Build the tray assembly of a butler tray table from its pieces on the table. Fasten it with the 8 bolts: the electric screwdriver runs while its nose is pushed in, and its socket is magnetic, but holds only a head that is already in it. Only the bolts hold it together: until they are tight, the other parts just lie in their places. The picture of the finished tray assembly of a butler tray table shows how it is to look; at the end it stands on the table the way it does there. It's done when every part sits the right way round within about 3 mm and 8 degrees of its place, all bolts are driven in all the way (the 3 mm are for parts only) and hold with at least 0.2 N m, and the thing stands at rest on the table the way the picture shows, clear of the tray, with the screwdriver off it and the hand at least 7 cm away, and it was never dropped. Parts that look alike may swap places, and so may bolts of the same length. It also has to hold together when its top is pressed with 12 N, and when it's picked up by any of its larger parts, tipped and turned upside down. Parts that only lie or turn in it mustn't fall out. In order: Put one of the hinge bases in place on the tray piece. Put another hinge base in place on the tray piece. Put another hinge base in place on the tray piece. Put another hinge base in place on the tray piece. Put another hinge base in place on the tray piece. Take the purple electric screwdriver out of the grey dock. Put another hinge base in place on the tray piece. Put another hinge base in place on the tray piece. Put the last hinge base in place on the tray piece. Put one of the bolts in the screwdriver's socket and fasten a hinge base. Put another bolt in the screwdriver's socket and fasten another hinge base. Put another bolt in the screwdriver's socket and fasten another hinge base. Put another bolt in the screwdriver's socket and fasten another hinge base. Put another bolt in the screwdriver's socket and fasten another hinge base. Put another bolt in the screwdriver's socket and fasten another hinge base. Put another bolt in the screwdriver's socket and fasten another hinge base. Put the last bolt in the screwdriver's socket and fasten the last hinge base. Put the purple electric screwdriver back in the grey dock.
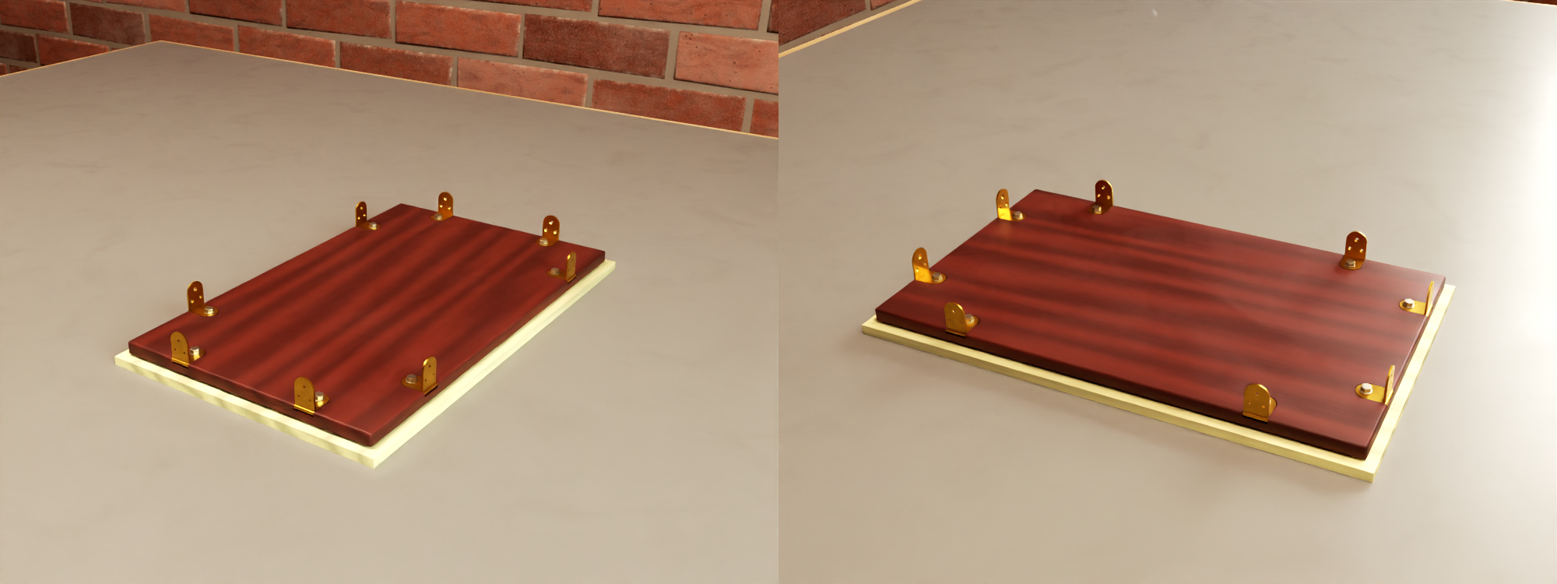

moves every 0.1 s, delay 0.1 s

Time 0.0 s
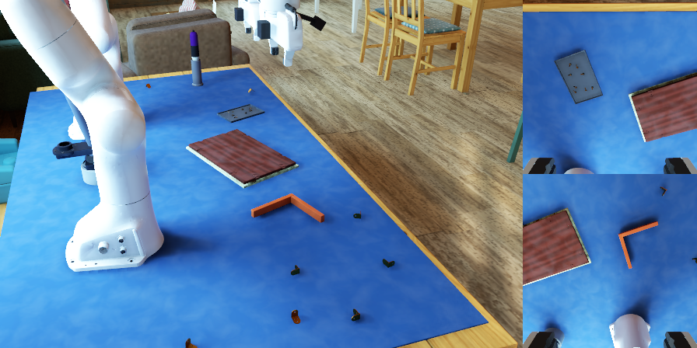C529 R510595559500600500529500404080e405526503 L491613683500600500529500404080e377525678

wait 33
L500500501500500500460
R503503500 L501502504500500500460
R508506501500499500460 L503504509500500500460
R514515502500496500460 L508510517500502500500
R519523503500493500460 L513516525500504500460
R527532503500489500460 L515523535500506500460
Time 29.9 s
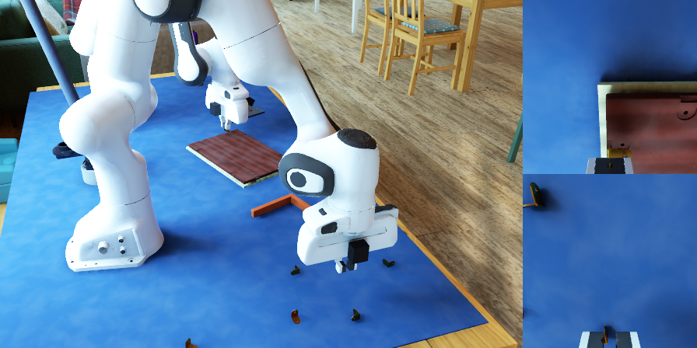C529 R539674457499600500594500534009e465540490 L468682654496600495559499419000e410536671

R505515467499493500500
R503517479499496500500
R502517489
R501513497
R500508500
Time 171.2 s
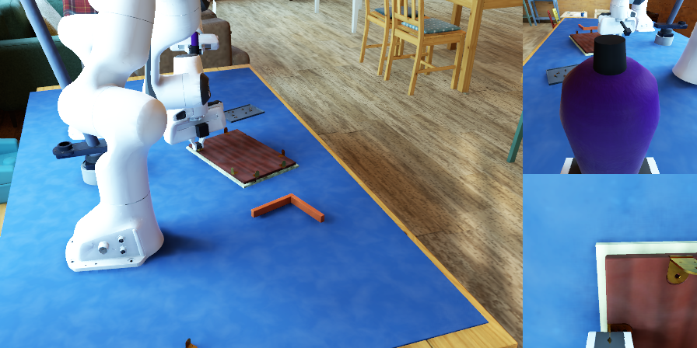C529 R448684621503600499581498559000e442543554 L431655783514528405401496484032e380570751

R500501500503500503500
R500501500502500502500
hold
hold
hold
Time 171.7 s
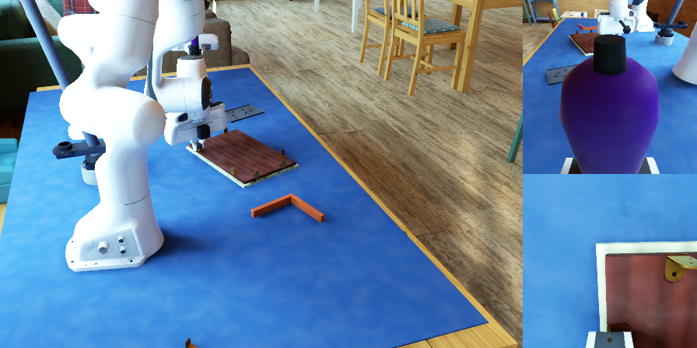C529 R448684621499600504581498559000e444543553 L431655783514528405401496484032e380570752

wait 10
R499500501
R499499501
R499497501
R499496501
hold
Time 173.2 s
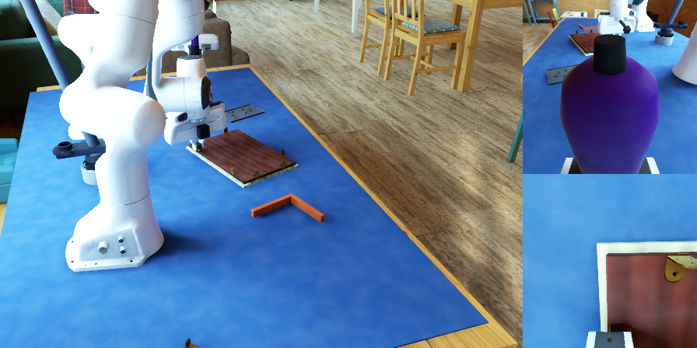C529 R448683622500600504581498559000e444543553 L431655783514528405401496484032e380570751

R500499499
hold
R500499500
hold
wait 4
R500501499499500499500
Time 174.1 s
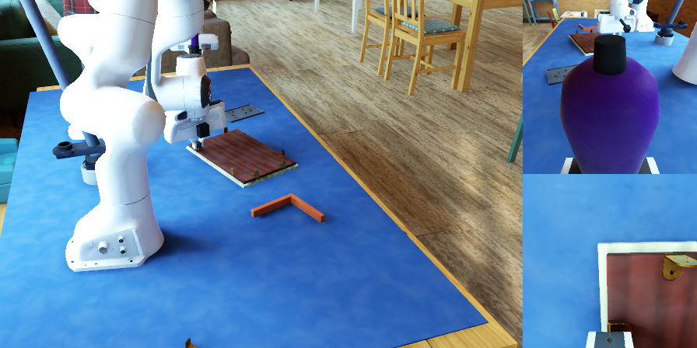C529 R448683622499600504581498559000e444542552 L431655783514528405401496484032e380570751

R501502498495500496500
R502502498492500494500
R501501499494500496500
R500502499
R500502501
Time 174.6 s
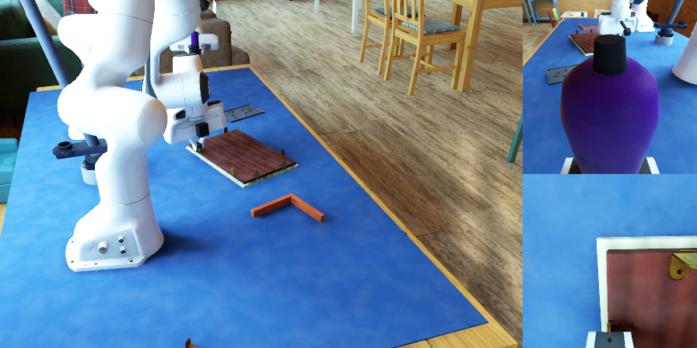C529 R448684621505600496581498559000e441542554 L431655783514528405401496484032e380570751

R500501502501500500500
R500501502503500501500
R500501500503500502500
R501501500504500504500
R501502500505500504500
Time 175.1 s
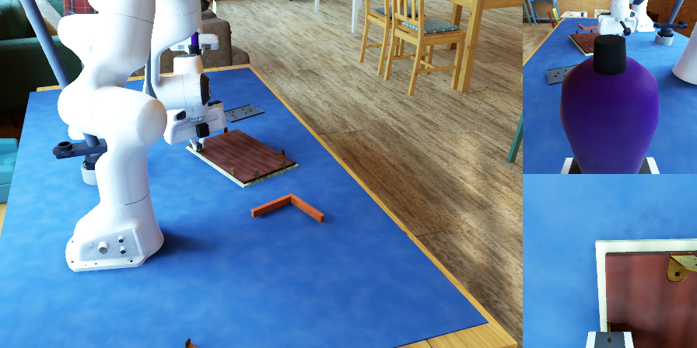C529 R448684621503600499581498559000e442542554 L431655783514528405401496484032e380570751

R501502499504500503500
R501502499502500502500
hold
hold
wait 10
R500502499500500499500
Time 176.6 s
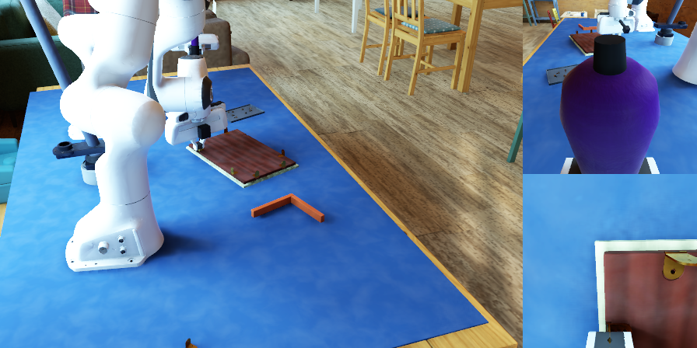C529 R448684621499600504581498559000e444543553 L431655783514528405401496484032e380570751

R501500500499500498500
R501499499497500498500
R500498498495500497500
R499497498495500496500
R499498499496500497500
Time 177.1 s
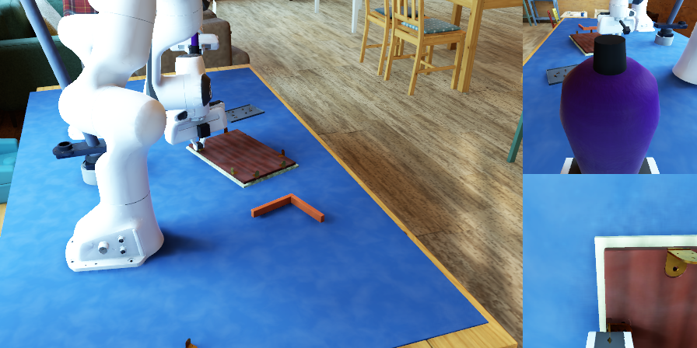C529 R448683621503600499581498559000e443542553 L431655783514528405401496484032e380570751

R500500500498500498500
R500502501499500499500
R500502501
R500501501
R499500501501500501500
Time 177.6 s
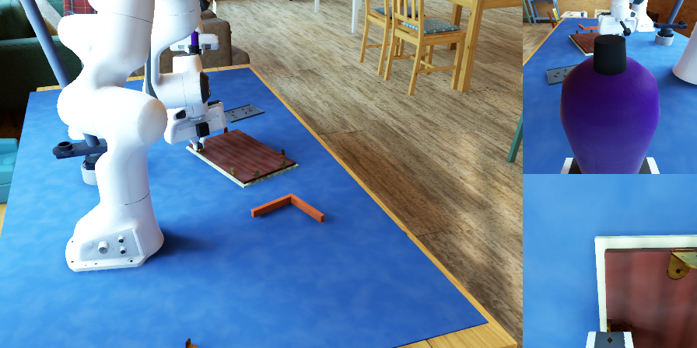C529 R448684621506600496581498559000e441542554 L431655783514528405401496484032e380570751

R499501501503500502500
R499501500504500502500
R500501500504500503500
R500501500504500504500
R501501499503500503500
